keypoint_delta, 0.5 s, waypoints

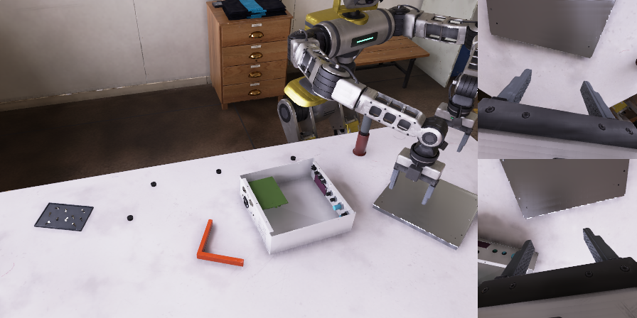R 479 810 808, -1 100 -1, 77 0 -64, 84. L 668 808 1034, 1 100 2, -77 0 64, 84. Base. Camera 1710, 0 65 76, 100 0 0

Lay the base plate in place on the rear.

R498577500500500498500500499 L502578501500500500500500500 B500500500
